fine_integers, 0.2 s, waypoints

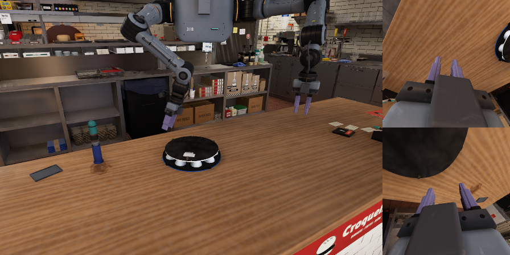R 378 -176 165, 11 -32 -94, 94 -26 20, 62. L 522 398 297, 6 -3 -100, -46 -89 0, 28. Base. Camera 1440 -32 597, -92 -2 -38, -3 100 0
37771,-17634,16495,22545,16702,-1432,6193,52212,39751,29737,30325,-7392,1030,2803,0,0,0

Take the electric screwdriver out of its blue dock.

38731,-22453,18214,22325,17817,-1253,6193,52184,39774,29714,30339,-7388,1012,2803,1,-2,0
